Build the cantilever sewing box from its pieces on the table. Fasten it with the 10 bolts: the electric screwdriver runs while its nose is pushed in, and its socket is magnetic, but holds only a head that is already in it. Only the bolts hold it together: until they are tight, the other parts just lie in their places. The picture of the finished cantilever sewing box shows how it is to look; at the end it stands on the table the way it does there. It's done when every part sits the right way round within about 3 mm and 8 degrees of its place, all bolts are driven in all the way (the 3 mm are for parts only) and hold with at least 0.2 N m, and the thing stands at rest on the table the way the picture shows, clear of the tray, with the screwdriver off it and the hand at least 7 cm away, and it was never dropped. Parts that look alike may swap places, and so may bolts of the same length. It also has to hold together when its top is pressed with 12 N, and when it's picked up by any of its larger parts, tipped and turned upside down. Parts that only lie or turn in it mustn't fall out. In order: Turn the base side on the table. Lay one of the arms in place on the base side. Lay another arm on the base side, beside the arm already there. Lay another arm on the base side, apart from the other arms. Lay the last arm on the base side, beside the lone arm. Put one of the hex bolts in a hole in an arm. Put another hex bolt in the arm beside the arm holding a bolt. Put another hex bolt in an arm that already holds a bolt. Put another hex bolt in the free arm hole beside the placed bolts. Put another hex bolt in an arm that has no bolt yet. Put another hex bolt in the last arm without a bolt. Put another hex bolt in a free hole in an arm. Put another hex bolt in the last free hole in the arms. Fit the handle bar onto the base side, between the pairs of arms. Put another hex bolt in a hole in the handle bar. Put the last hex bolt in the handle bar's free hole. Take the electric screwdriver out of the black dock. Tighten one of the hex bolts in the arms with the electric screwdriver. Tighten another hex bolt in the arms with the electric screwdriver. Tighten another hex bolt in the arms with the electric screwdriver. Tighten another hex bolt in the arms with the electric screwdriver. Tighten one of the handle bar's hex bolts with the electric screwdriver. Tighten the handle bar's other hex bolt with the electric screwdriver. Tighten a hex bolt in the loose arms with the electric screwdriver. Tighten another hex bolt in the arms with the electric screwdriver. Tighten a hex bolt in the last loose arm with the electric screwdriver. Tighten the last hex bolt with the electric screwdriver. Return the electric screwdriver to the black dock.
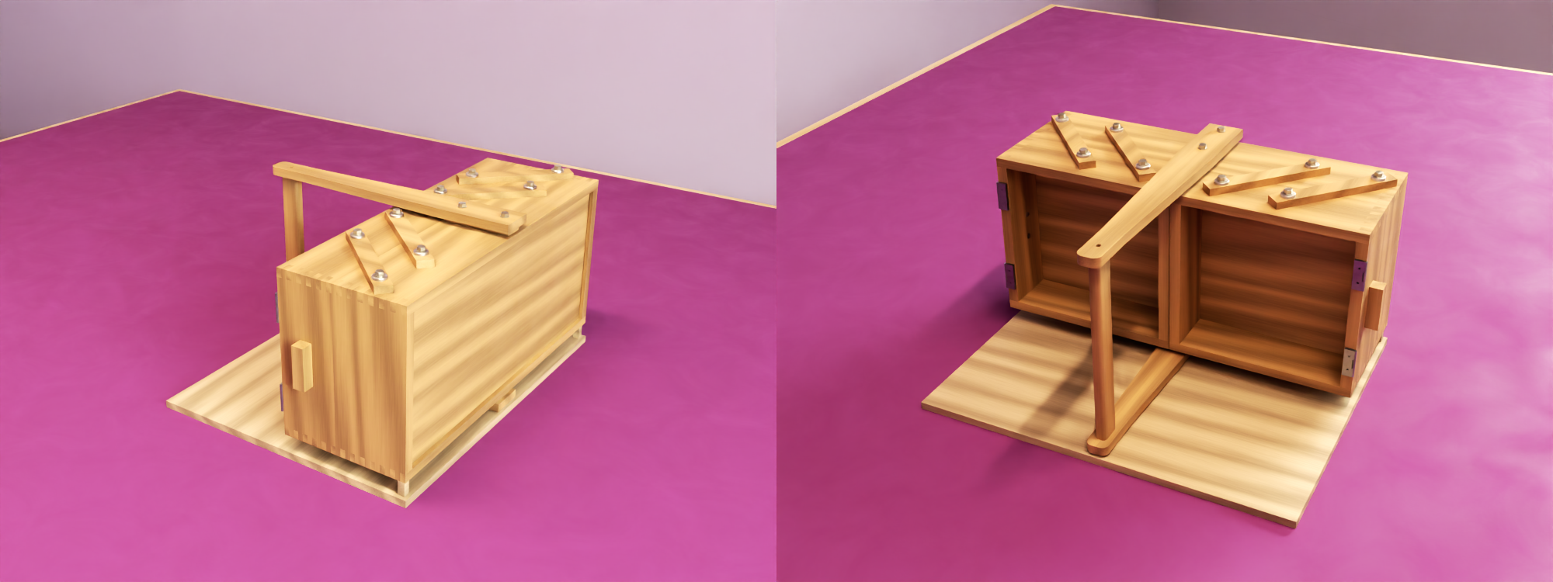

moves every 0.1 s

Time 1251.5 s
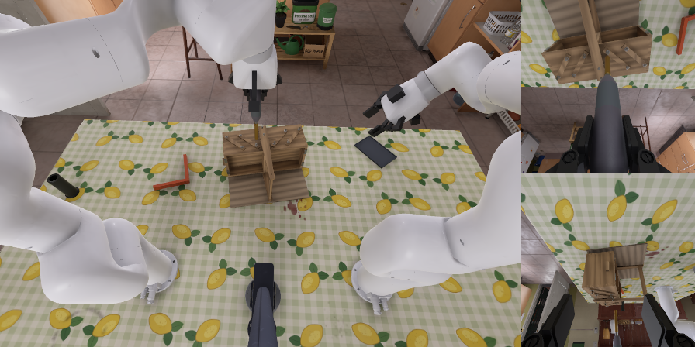C557 R586637388443582502496500400075e587557290 L496604384499594533400499502031e417556293

L499509500
L499511500
L500509500
L500507500
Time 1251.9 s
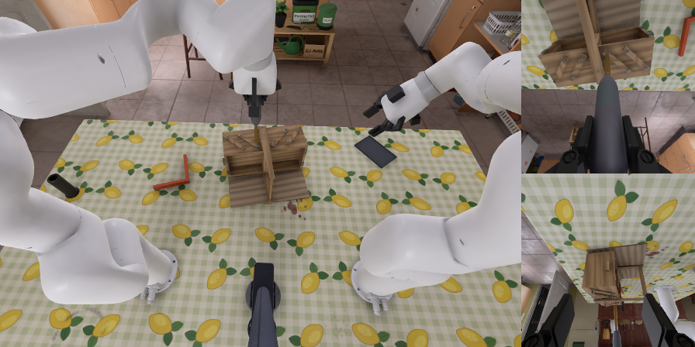C557 R586637388443582502496500400075e587557290 L496609385499594533400499502031e417556293

L500506500
L500503500
L500502499
L500502499
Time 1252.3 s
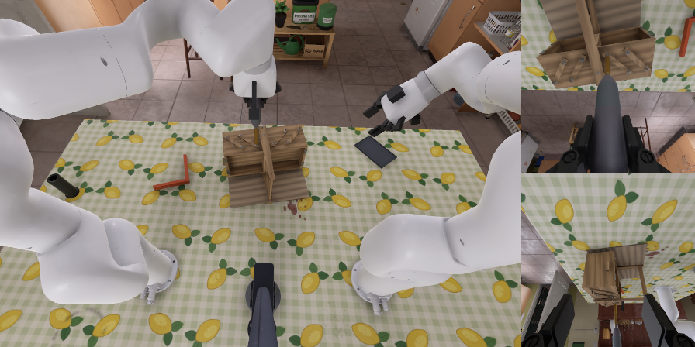C557 R586637388443582502496500400075e587557290 L496610385500594533400499502031e417556293

L499503498
L499504498
L499505499
L500507499
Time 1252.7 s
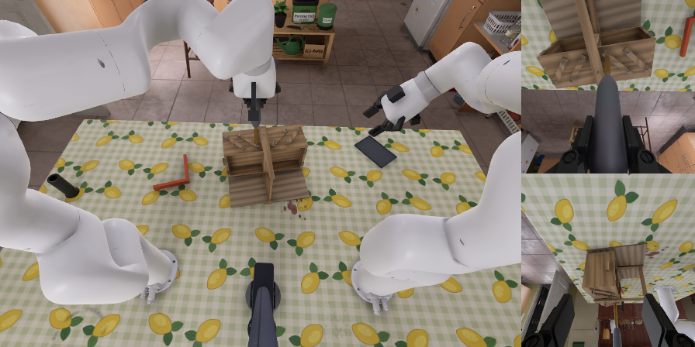C557 R586637388443582502496500400075e587557290 L495610384500594533400499502031e416556292

L500508499
L499508499
L499508499
L499509500
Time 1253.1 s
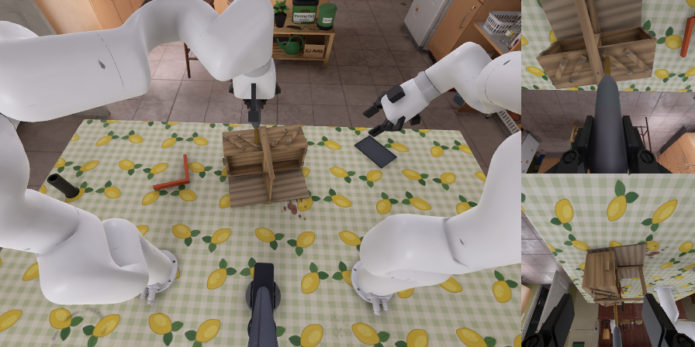C557 R586637388443582502496500400075e587557290 L495611384500594534400499502031e416556292

hold
hold
L498508499
hold
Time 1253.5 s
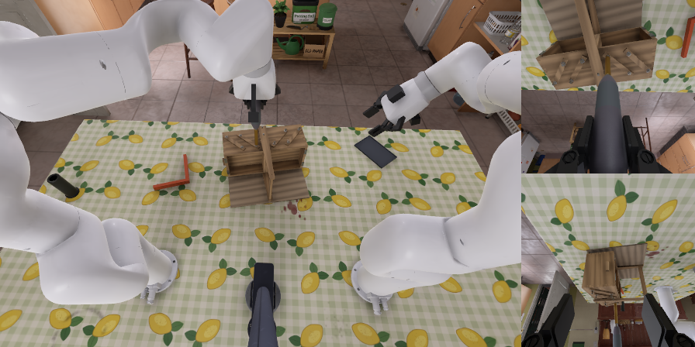C557 R586637388443582502496500400075e587557290 L495612384500594533400500502031e416556292

L499508499
hold
hold
hold
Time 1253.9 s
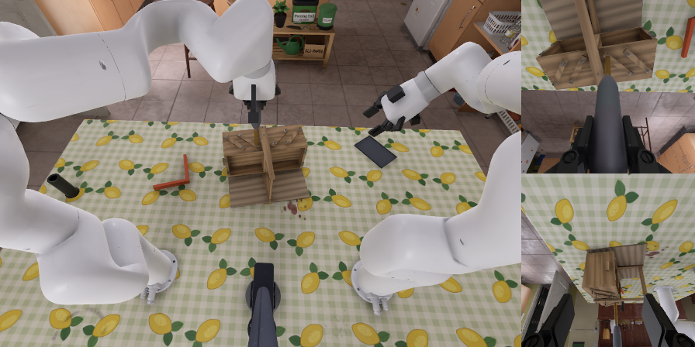C557 R586637388443582502496500400075e587557290 L495612384500594534400500502031e416556292

hold
hold
hold
L500507499
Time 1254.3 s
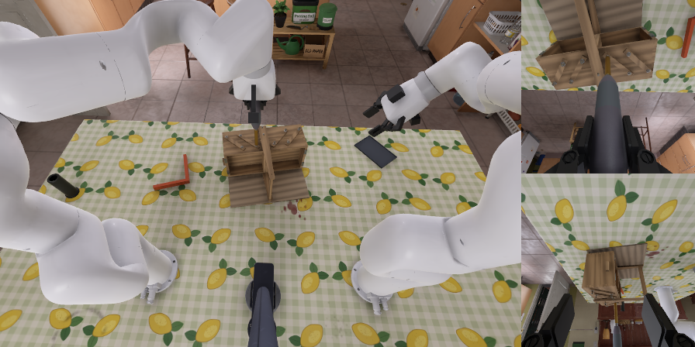C557 R586637388443582502496500400075e587557290 L495612384500594534400500502031e416556292

hold
hold
hold
hold
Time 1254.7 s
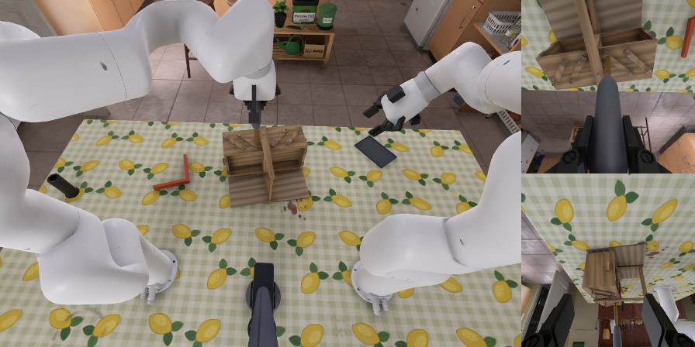C557 R586637388443582502496500400075e587557290 L496612384500594534400499502031e416556292

L499507499
hold
hold
hold
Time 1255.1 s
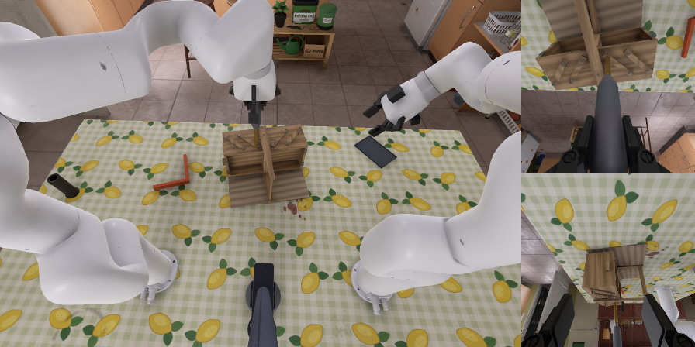C557 R586637388443582502496500400075e587557290 L495612384500594534400500502031e416556292

L499507500
hold
hold
L499507499
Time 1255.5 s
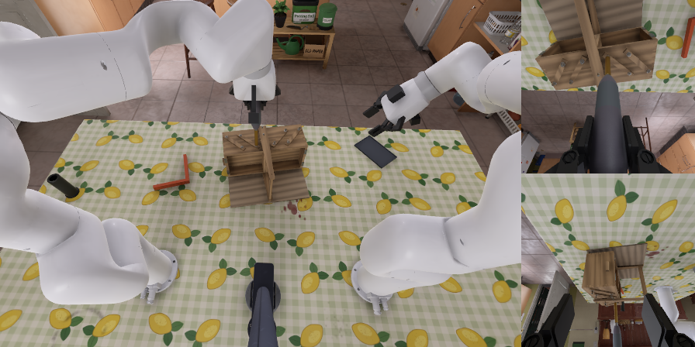C557 R586637388443582502496500400075e587557290 L495612384500594534400500502031e416556292

hold
hold
L499507500
hold
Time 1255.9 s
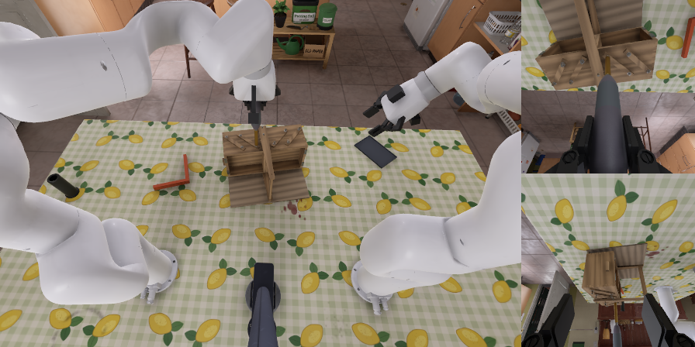C557 R586637388443582502496500400075e587557290 L495612384500594534400500502031e416556292

L500507499
hold
hold
hold
